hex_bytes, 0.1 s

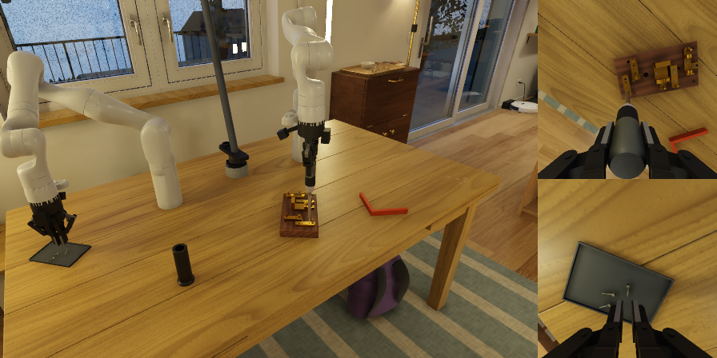R -653 621 806, -2 100 0, 99 2 15, 10. L 109 443 883, 1 100 -1, 29 1 96, 31. Camera 687, -1 48 88, 100 3 0

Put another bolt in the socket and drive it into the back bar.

8007FE839800800800E1F800800800800800800FFF
